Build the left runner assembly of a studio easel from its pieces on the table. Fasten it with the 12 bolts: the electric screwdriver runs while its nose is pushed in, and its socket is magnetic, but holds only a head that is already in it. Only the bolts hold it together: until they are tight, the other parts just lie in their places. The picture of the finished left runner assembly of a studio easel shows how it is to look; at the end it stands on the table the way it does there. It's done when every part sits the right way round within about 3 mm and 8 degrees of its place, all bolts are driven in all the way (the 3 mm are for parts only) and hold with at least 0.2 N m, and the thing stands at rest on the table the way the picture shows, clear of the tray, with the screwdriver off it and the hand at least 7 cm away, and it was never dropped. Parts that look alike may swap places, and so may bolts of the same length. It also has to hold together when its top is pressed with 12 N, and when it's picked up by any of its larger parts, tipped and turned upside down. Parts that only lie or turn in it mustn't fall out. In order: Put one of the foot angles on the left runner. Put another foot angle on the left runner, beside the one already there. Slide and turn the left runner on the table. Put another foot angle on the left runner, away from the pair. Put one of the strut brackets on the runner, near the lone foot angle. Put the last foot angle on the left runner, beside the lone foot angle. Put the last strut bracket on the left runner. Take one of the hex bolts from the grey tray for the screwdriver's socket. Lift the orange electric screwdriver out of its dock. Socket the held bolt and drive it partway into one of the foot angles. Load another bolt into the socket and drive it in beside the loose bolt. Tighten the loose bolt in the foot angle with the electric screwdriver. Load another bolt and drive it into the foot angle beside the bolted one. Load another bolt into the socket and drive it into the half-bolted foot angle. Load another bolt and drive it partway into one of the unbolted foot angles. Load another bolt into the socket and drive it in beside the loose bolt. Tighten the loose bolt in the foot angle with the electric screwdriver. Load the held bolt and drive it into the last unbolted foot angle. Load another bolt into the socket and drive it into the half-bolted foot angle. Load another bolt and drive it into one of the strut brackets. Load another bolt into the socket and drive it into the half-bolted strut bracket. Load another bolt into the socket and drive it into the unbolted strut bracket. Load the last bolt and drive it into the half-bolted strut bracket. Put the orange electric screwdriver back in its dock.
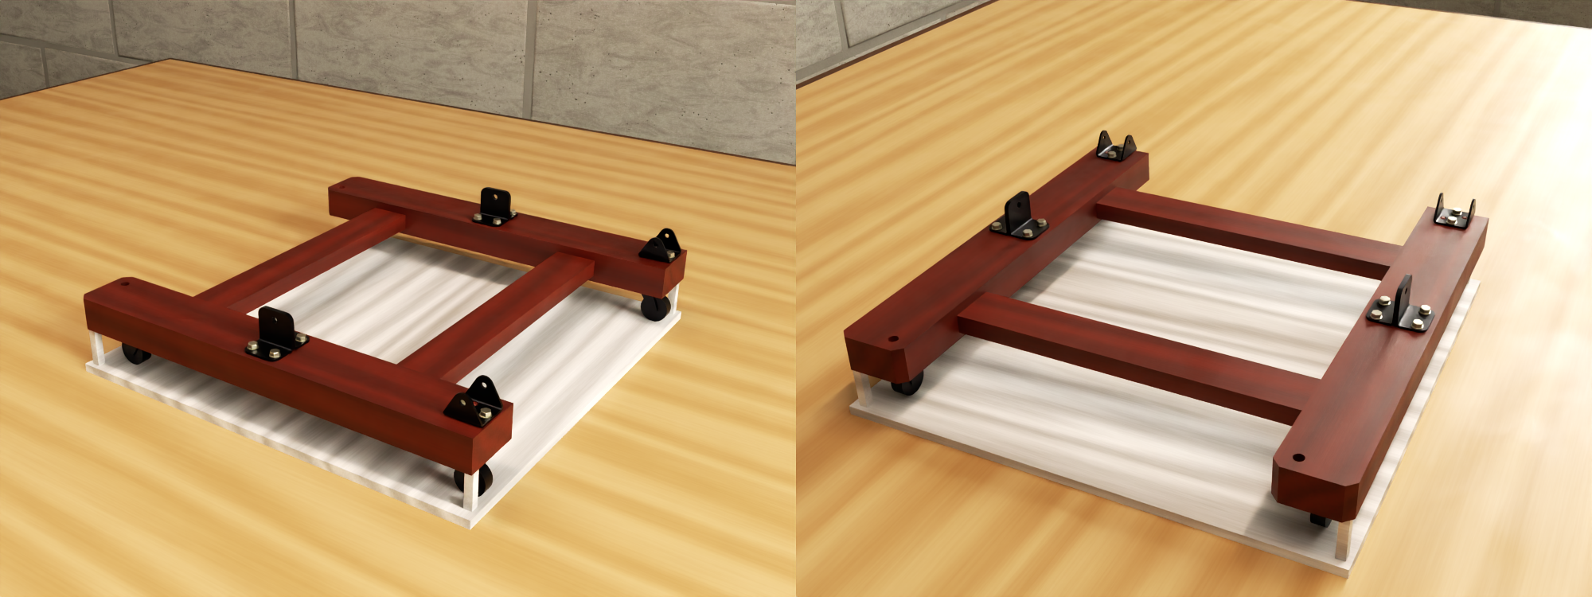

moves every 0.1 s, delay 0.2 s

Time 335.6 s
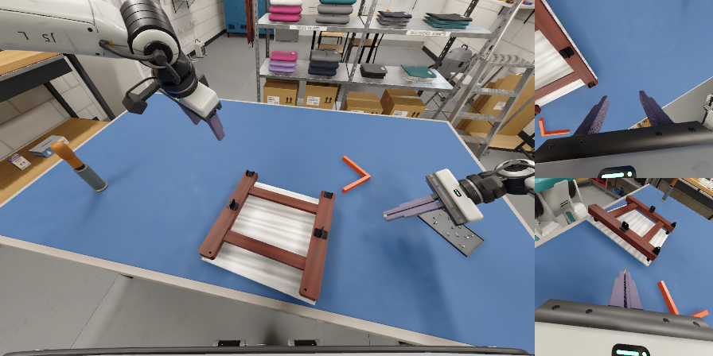C549 R580620319420560500487483598002e633545252 L458576362498588547420471552072e401501284

R474492497491504514500 L445500498492512520500
R483495498494502509500 L444500498491512519500e488508496
R492498499 L444499498490512519500
R497499500 L444500498489512518500e489512498
R500500500500500500500 L445499497488512518500
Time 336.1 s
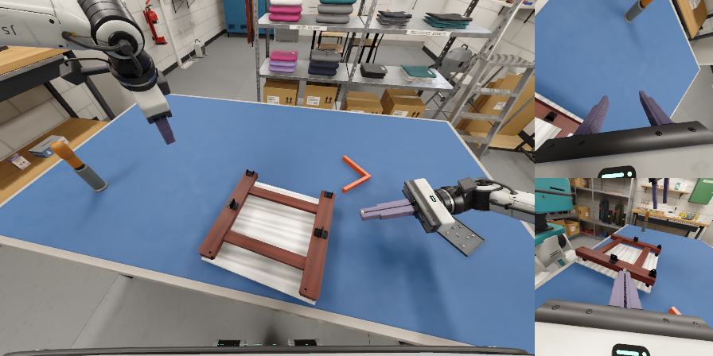C549 R563615317405532499499500600002e630550256 L427576361474589537449455573072e395501280

L444500498487511518500e493510500
L444499499486511517500e493512501
L444499498485511516500e493513501
L445499497485511516500e494514501
L446501497485510515500
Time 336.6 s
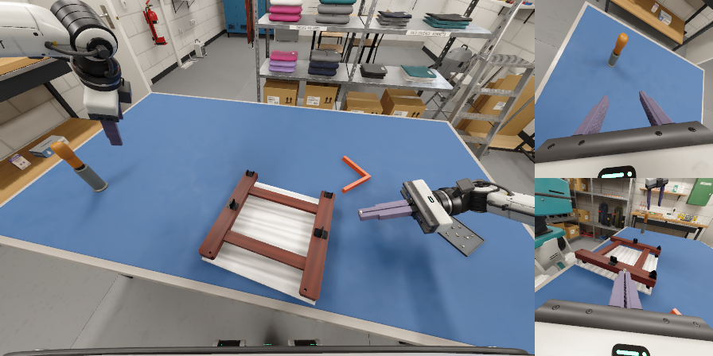C549 R562615317405531499499500600002e630550256 L396576360453585525482463591072e390508279

L449506498485509514500e497514503
L452512499485508513500
L458519500488507510500
L465523500492505507500e496521503
L472524501495503504500
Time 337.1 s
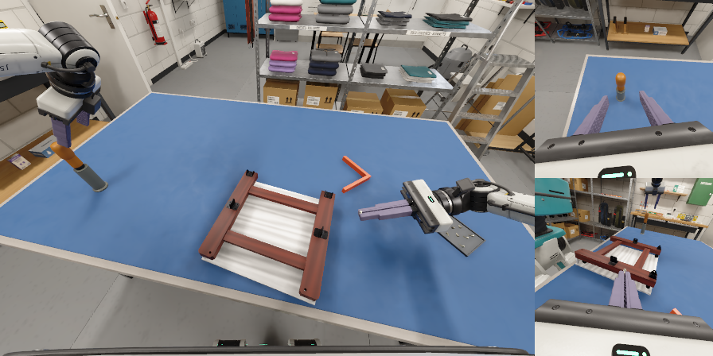C549 R562614317405531499499500600002e630550256 L367578358435575511506490599072e388515280

L475524502
L480520503500501501500
L483517502
L488512502
L492508501
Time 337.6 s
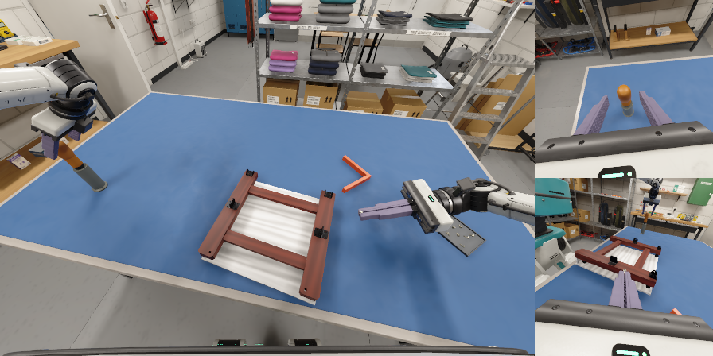C549 R562614317405531499499500600002e630550256 L351590359430571508511500599072e387524282

L496504501500500500500
hold
hold
hold
hold
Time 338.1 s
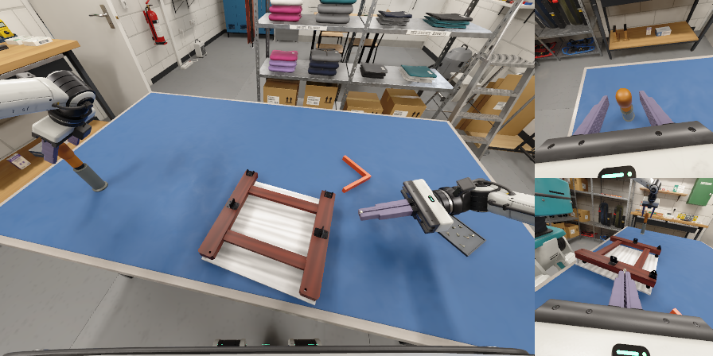C549 R562614317405531499499500600002e630550256 L347594359430571508512500599072e387526282

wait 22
L498503500
L494506501
L490509501
L490511502
L491510501
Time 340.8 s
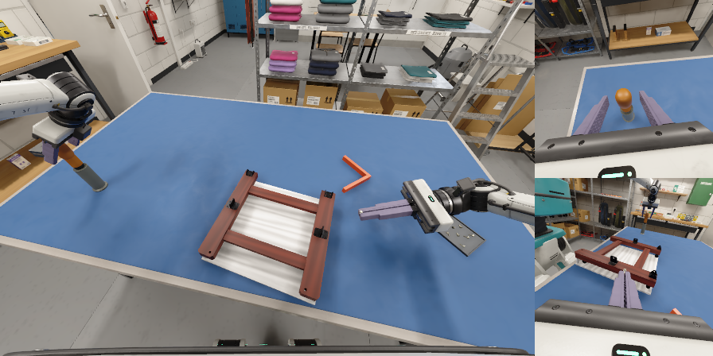C549 R562614317405531499499500600002e630550256 L346595360430571508512500599072e387527282

L494506501
hold
hold
L500500500500500500460
L500500499500500500460
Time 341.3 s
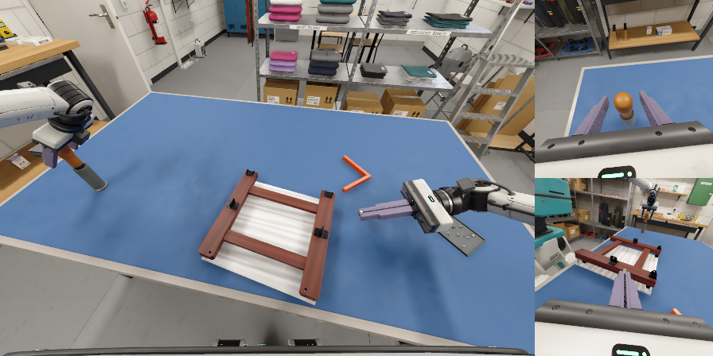C549 R562614317405531499499500600002e630550256 L342599360430571508512500599072e388529283

L500500499500500500460
L499499500500500500460
L500500500500500500464
L500500500
hold
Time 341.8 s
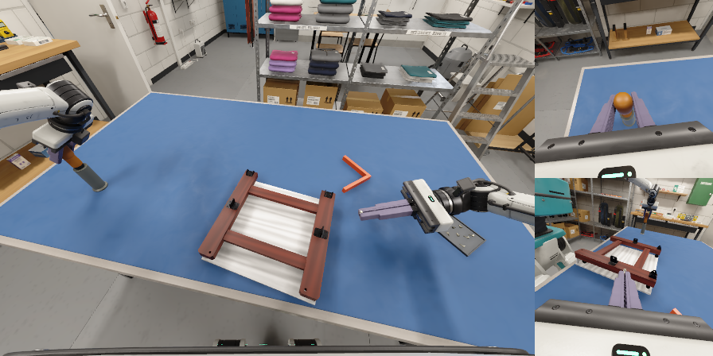C549 R562614317405531499499500600002e630550256 L342599360430571508512500599035e387529283

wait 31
L500498500
L500494500
L500486500
L501478500
L500472500
L500469500
